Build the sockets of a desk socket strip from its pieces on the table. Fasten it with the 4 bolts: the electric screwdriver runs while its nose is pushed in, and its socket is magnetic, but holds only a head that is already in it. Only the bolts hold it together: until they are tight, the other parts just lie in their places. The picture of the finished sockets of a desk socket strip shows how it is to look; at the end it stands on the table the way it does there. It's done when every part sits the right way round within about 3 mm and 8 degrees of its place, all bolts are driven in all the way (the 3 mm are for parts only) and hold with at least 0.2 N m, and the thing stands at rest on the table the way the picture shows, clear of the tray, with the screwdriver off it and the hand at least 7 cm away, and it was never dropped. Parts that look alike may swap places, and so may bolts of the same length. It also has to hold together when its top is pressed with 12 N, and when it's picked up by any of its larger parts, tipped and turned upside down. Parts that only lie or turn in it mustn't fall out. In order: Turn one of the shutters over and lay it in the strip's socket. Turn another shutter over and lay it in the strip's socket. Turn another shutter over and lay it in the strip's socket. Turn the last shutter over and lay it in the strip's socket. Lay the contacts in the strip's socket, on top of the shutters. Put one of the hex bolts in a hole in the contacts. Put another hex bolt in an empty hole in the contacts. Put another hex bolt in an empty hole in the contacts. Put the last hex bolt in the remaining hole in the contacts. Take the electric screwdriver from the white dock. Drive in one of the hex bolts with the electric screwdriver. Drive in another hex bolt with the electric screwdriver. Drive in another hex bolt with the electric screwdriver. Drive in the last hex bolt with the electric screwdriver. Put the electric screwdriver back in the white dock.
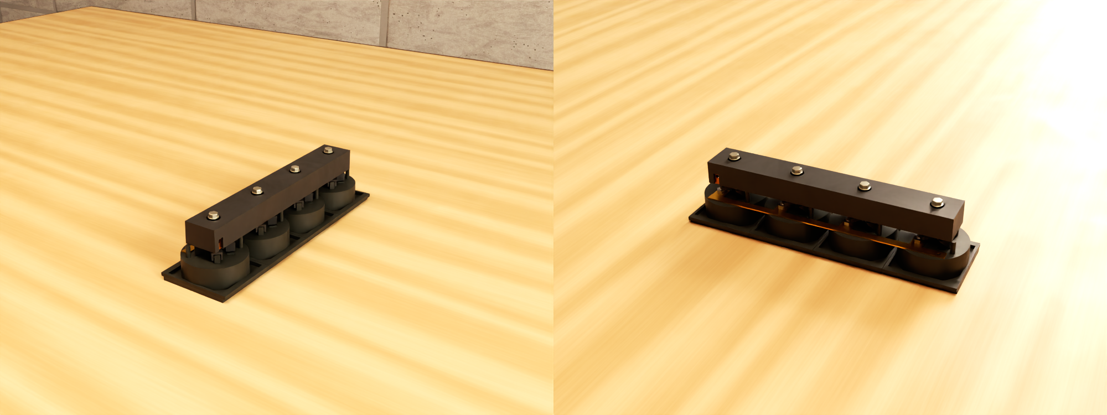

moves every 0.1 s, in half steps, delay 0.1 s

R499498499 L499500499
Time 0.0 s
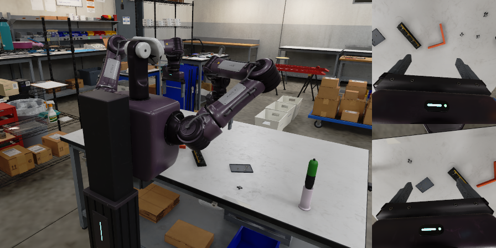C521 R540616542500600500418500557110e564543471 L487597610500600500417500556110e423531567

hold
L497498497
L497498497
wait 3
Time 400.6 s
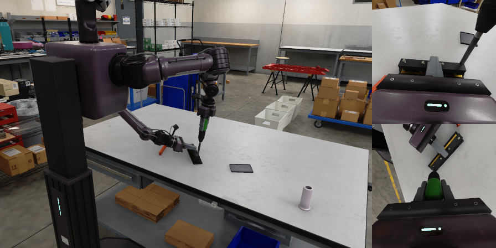C521 R526634577488599501556506583034e529537508 L520670595592535515516500401000e399597599

R477508499499500484500
R483510499499500487500
R492510497
hold
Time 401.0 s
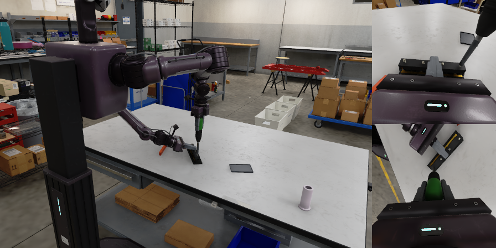C521 R521634578500600501556500583034e529536510 L520670595592535515516500401000e399597599

R499510499
hold
R499508499
hold
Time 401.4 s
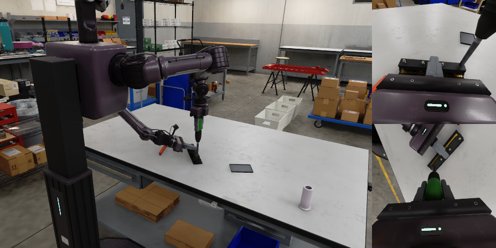C521 R521635578500600500556500583034e529536510 L520670595592535515517500401000e399597599

hold
R500510497
hold
R499508499
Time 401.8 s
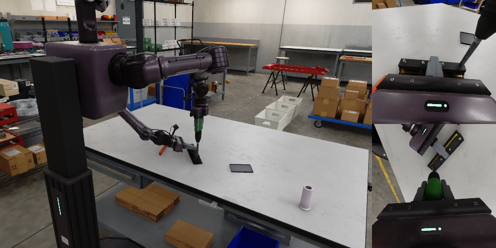C521 R521635578500600500556500583034e529536510 L520670595592535515516500401000e399597599

R499508499
hold
hold
hold
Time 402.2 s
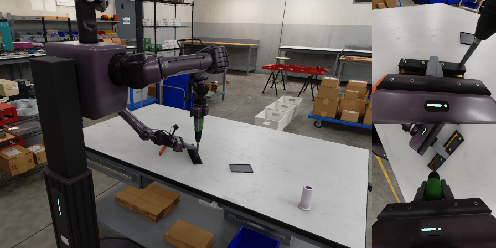C521 R521635578500600500556500583034e529536510 L520670595592535515516500401000e399597599

hold
R499508499
hold
R499510499
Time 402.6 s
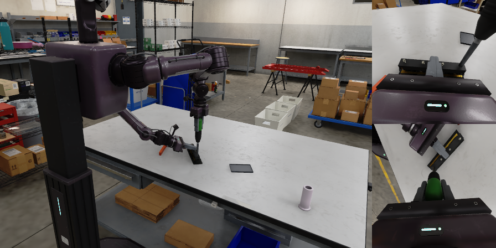C521 R521635578500600500556500583034e529536510 L520670595592535515517500401000e399597599

hold
hold
hold
hold
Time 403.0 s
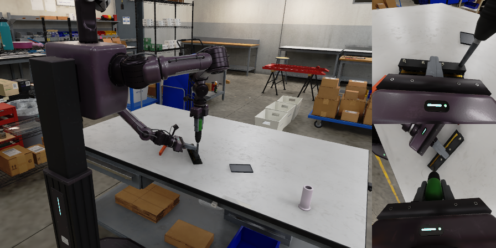C521 R521635578500600500556500583034e529536510 L520670595592535515516500401000e399597599

hold
hold
hold
hold
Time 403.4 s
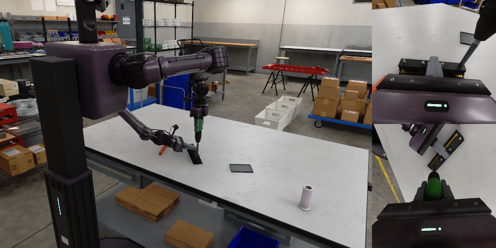C521 R521635578500600500556500583034e529536510 L520670595592535515516500401000e399597599

hold
hold
hold
hold
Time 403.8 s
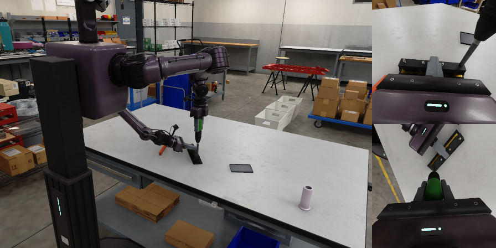C521 R521636578500600500556500583034e529536510 L520670595592535515516500401000e399597599

hold
hold
hold
hold
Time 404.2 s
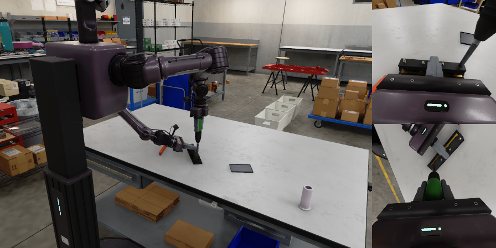C521 R521636578500600500556500583034e529536510 L520670595592535515516500401000e399597599

hold
R500502497
R500494497
R499484499
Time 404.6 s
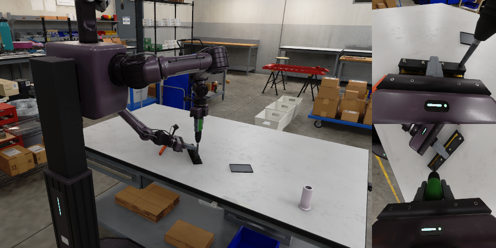C521 R521635578500600500556500583034e529536510 L520670595592535515516500401000e399597599

R499474499
R497466503
R494474508501500499500
R493488525503500500500
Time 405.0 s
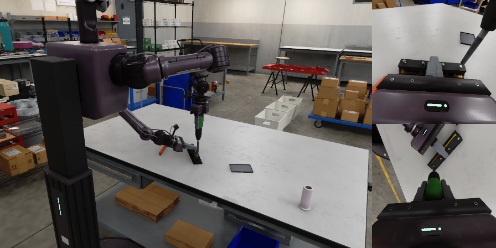C521 R521631578500600501557500583034e529535509 L520670595592535515517500401000e399597599

R494500541504500502500
R494504541504500502500
R494502532504500502500
R495498515
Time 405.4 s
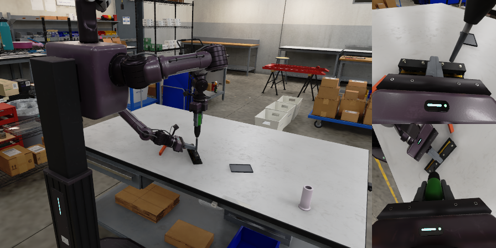C521 R520630586499600503557498582034e527535515 L520670595592535515516500401000e399597599

R497498503
hold
hold
hold
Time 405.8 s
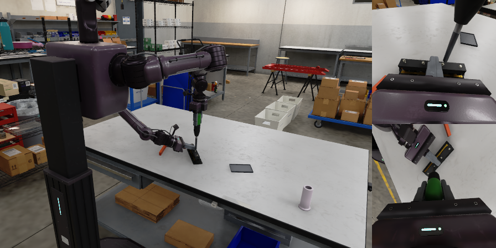C521 R520631587498600504557497582034e527535515 L520670595592535515517500401000e399597599

hold
hold
hold
hold
hold
